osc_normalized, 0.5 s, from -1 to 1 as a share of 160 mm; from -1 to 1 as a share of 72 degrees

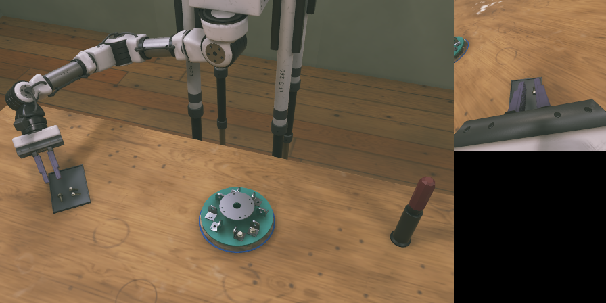R 695 -316 79, 54 55 -64, 72 -69 0, 19. Base. Camera 1236 345 869, -68 -23 -70, -31 95 -1

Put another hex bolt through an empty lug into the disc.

[0.008, -0.007, -0.192, 0.000, 0.000, 0.000, 0.66, 0.000, 0.000, 0.000]
